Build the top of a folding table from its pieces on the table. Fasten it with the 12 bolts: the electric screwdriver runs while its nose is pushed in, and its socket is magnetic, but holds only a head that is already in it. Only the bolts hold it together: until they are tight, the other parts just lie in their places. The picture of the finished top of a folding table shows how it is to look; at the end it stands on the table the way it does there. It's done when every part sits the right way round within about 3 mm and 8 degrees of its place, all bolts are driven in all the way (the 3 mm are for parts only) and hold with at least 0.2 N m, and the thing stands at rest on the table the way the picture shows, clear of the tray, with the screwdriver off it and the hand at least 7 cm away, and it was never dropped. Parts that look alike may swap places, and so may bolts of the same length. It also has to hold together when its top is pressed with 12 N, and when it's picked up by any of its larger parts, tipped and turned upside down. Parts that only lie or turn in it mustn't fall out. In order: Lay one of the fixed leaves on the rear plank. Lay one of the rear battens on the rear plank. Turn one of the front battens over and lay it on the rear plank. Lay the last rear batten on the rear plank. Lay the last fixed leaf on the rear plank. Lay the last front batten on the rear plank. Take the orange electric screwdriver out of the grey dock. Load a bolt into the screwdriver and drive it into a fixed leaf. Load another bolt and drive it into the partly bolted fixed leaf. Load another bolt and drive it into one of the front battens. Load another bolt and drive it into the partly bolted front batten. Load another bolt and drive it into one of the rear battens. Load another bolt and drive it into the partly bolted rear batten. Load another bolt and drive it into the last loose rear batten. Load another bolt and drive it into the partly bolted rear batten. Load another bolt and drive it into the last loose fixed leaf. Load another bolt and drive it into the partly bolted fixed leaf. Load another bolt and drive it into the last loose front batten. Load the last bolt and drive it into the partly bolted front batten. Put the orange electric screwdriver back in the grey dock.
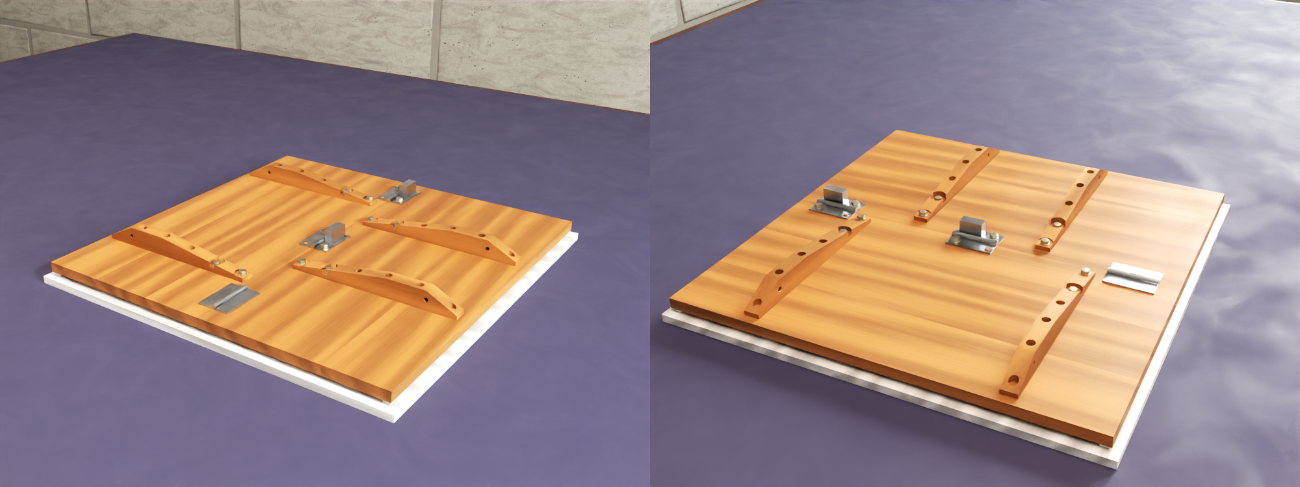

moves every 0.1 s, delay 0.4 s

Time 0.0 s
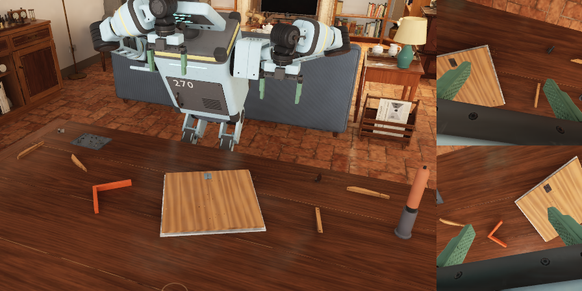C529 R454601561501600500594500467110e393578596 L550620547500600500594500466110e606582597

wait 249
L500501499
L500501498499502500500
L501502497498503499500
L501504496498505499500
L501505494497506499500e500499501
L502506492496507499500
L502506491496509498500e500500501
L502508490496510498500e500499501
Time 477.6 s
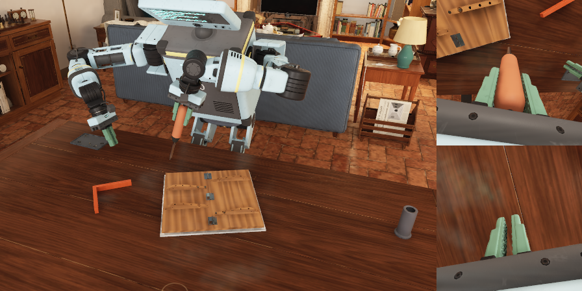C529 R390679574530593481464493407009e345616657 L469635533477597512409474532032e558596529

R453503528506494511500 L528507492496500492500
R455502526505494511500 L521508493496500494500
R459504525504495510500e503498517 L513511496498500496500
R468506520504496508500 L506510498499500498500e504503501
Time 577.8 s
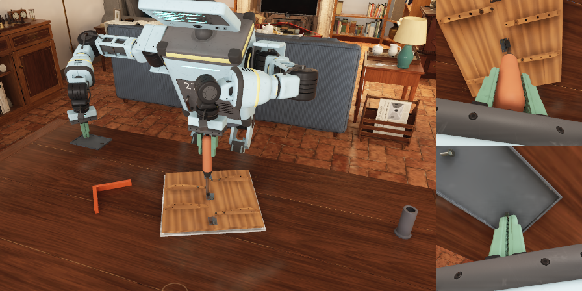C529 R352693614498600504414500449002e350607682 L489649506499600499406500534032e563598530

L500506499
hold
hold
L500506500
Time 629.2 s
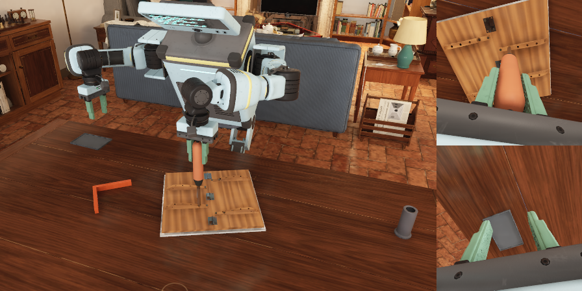C529 R382650578501600499451500413054e345614643 L482645489500600500406500534032e549598528

L500508500
hold
hold
hold
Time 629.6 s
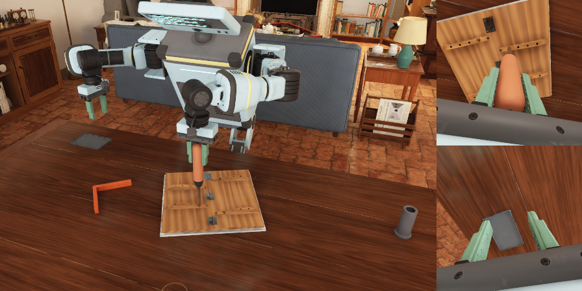C529 R382650578501600499451500413054e345614643 L482647489500600499406500534032e549599528

L500507500
hold
hold
hold
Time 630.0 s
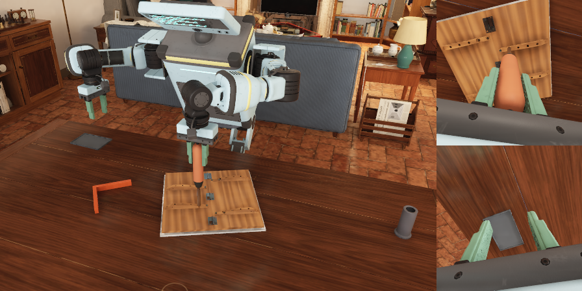C529 R382650578501600499451500413054e345614643 L482647489500600499406500534032e549599528

hold
hold
hold
hold
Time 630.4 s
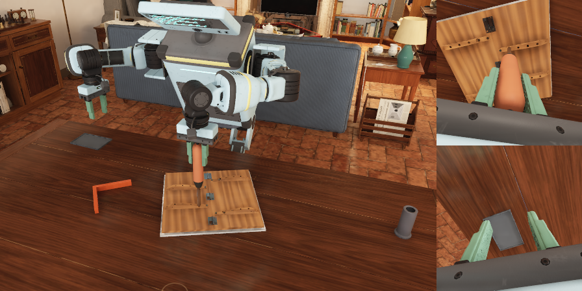C529 R382650578501600499451500413054e345614643 L482647489500600499406500534032e549599528

hold
hold
L500507500
hold
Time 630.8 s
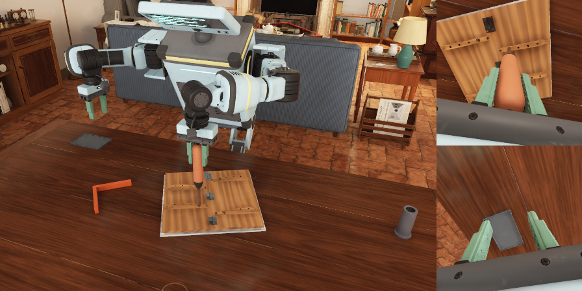C529 R382650578501600499451500413054e345614643 L482647489500600499406500534032e549599528

hold
hold
hold
hold
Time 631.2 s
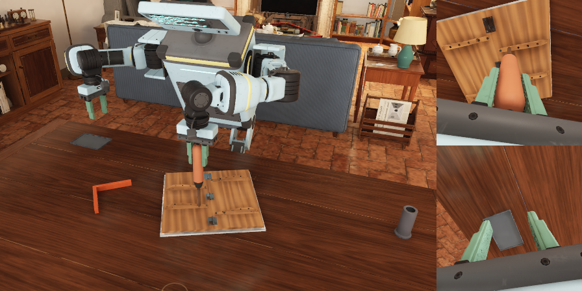C529 R382650578501600499451500413054e345614643 L482648489500600499406500534032e549599528

hold
hold
hold
hold
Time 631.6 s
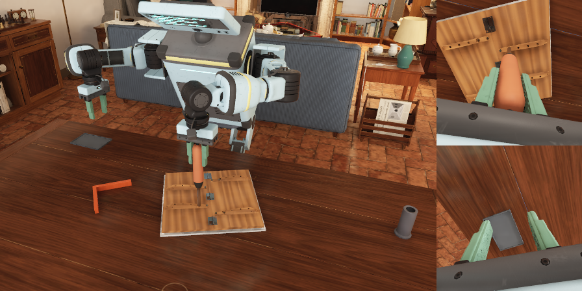C529 R382650578501600499451500413054e345614643 L482648489500600499406500534032e549599528

L500506499
L500507499
hold
hold
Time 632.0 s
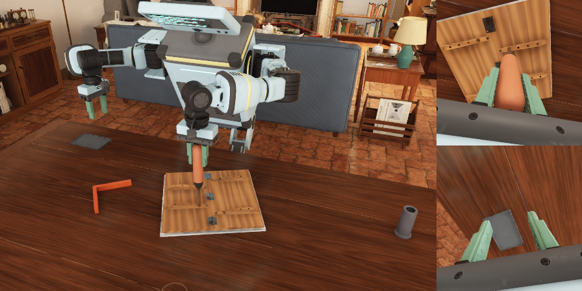C529 R382650578501600499451500413054e345614643 L482648489500600499406500534032e549599528

hold
hold
hold
hold
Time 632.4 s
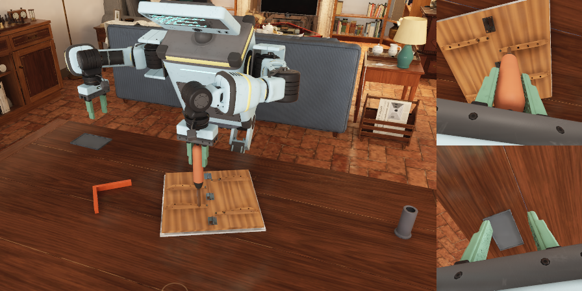C529 R382650578501600499451500413054e345614643 L482648489500600499406500534032e549599528

hold
hold
hold
L500506500
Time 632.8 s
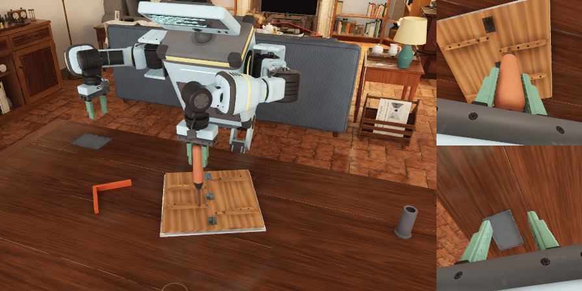C529 R382650578501600499451500413054e345614643 L482648489500600499406500534032e549599528

hold
hold
hold
hold
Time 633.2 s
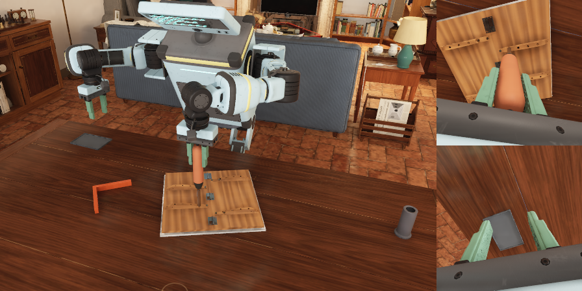C529 R382650578501600499451500413054e345614643 L482648489500600499406500534032e549599528

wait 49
L500504500
L500501500
L501494500
L503488499
L510483499500503500500
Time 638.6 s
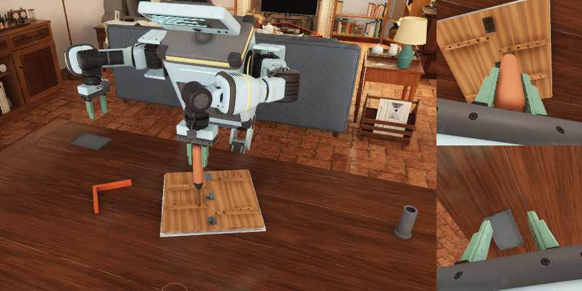C529 R382650578501600499451500413054e345614643 L482648489500600499406500534032e549599528

L518480499500506500500
L530484499500509500500
L540489497500511500500
L548491496500512500500
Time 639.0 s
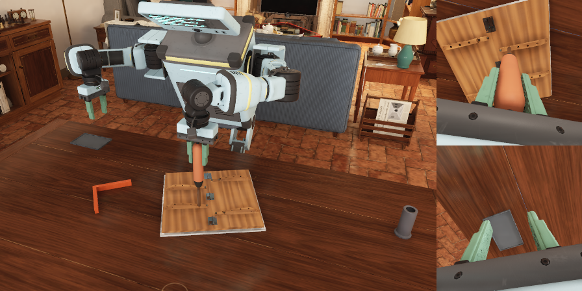C529 R382650578501600499451500413054e345614643 L483646489500600500406500534032e549598528

L550492496500513500500
L550492496500514500500
L549492496500514500500
L550491496500514500500e532498513
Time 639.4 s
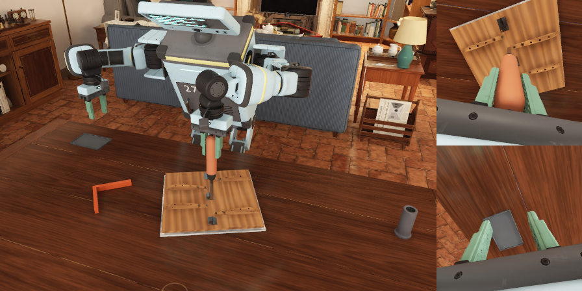C529 R382650578501600499451500413054e345614643 L495639488500600499411500546032e559596530

L550491496500514500500
L549491497500514500500
L548490497500514500500
L549491497500513499500
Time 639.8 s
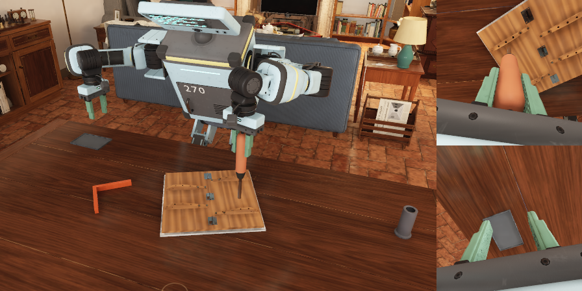C529 R382650578501600499451500413054e345614643 L517636486499600499423500563032e576597534

L549492496500513499500
L550492496500514500500
L549492497500514500500e517499513
L548491496500514500500
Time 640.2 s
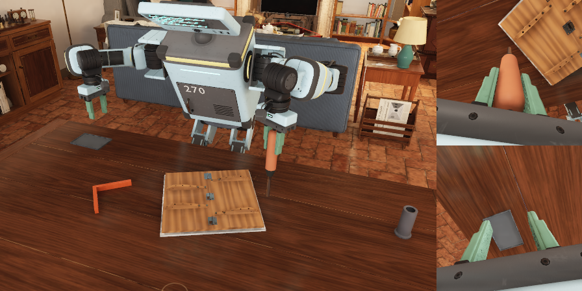C529 R382650578501600499451500413054e345615643 L539632484499600499438500579032e589597540

R500500500 L548491496500514500500
L549491496500514500500
L549490497500514500500
L545491497500513499500
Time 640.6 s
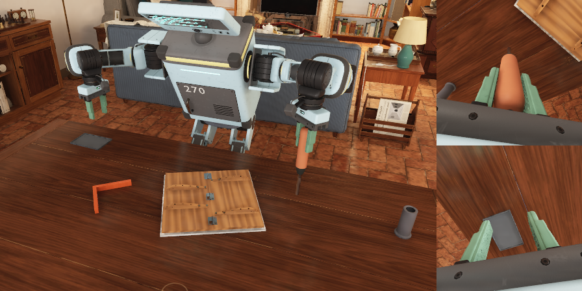C529 R382650578501600499451500413054e345615643 L564629482499600499458500591032e599598547

L540493497499511499500
L529494498500508500500
L517496499500505500500
L507497499
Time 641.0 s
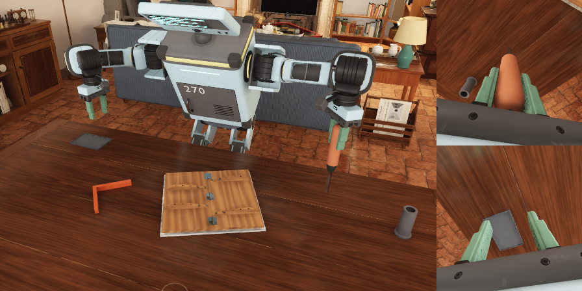C529 R382650578501600499451500413054e345615643 L586625480499600500478500598032e602597550

L502498500500501500500
hold
hold
hold
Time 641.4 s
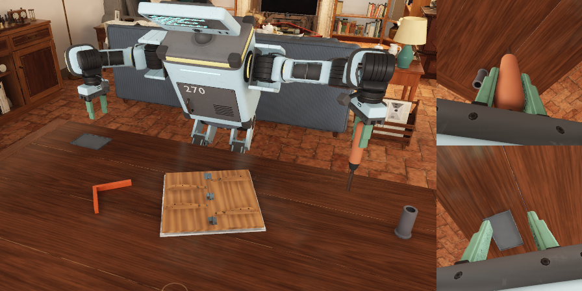C529 R382650578501600499451500413054e345615643 L597623479499600500489500599032e602597550

hold
B500501500
B500505500
B500511500
B500517500
B500522500
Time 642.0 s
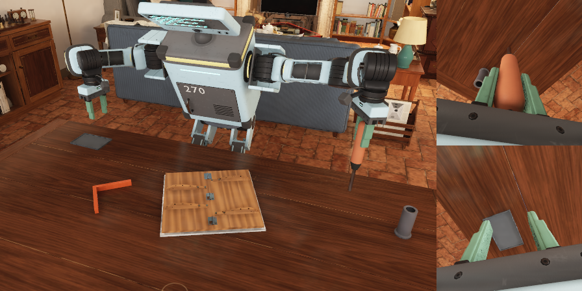C529 R382650578501600499451500413054e345615643 L597623479499600500489500599032e602597550

B500527500
B500530500
B500532500
B500534500
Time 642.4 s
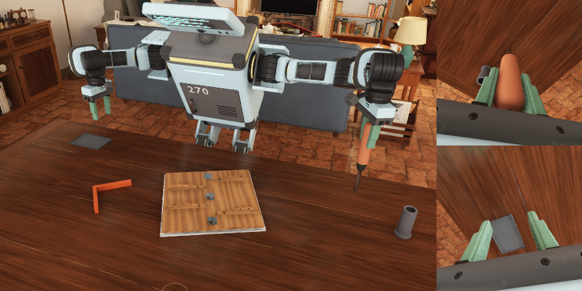C529 R387650576501600499451500413054e350615641 L602623477499600500489500599032e606597549

L500499500 B500535499
B500535499
B500533500
B500530500
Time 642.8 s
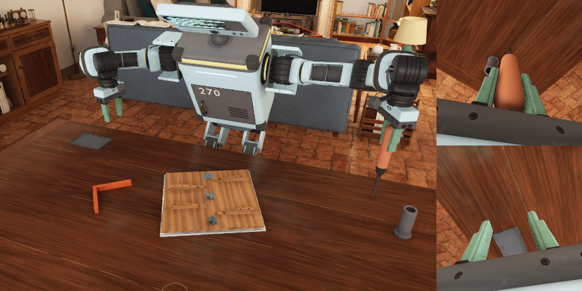C529 R401650571501600499451500413054e365615636 L617623472499600500489500599032e622597543

B500525500
B500521500
B500516500
B500511500
